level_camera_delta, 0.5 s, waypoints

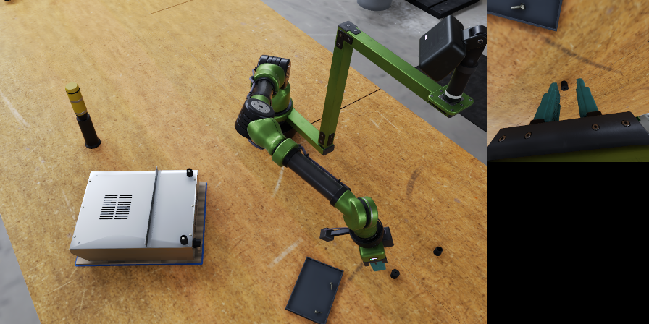R 306 928 508, 37 93 5, -2 -5 100, 30. Camera 997, 0 75 66, 100 1 0

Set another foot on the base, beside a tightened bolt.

R541532490495499485500
